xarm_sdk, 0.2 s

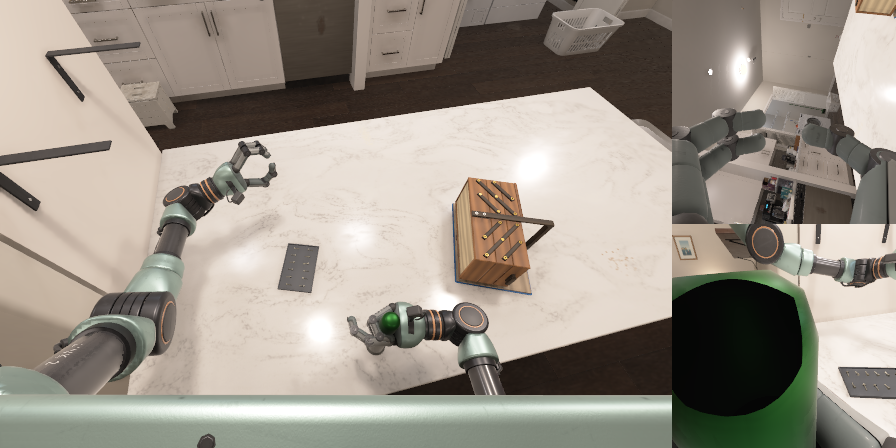R 289 -28 178, 1 100 0, 100 -1 0, 0, tips 0 6 136, 12 -31 61, -12 -32 62. L 664 158 276, 49 -85 18, 2 -19 -98, 29, tips 0 24 129, 12 -23 130, -12 -23 130. Base. Head 0 56. Camera 125 0 785, 56 0 -83, 0 -100 0
right.set_servo_cartesian([289.0, -28.2, 178.3, -18.5, -89.8, -72.3])
right.set_gripper_position(0)
right.move_thumb(0.0, 6.2, 135.6)
right.move_index(11.5, -30.9, 60.6)
right.move_middle(-11.5, -31.6, 62.5)
left.set_servo_cartesian([663.7, 158.5, 275.6, -79.6, -4.2, -150.8])
left.set_gripper_position(199)
left.move_thumb(0.0, 23.7, 129.2)
left.move_index(11.5, -22.7, 130.4)
left.move_middle(-11.5, -23.1, 130.5)
base.move(0.0, 0.0, 0.0)
head.move(0.1, 56.0)

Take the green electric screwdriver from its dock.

right.set_servo_cartesian([289.0, -29.0, 204.5, -119.5, -89.9, 28.7])
right.move_thumb(0.0, 19.9, 128.2)
right.move_index(11.5, 11.1, 19.6)
right.move_middle(-11.5, 10.5, 19.9)
left.set_servo_cartesian([663.3, 158.6, 275.6, -79.6, -4.3, -150.8])
left.set_gripper_position(200)
left.move_thumb(0.0, 23.3, 129.3)
left.move_index(11.5, -22.1, 130.2)
left.move_middle(-11.5, -22.8, 130.4)
base.move(-0.1, 0.1, 0.0)
head.move(0.1, 56.1)
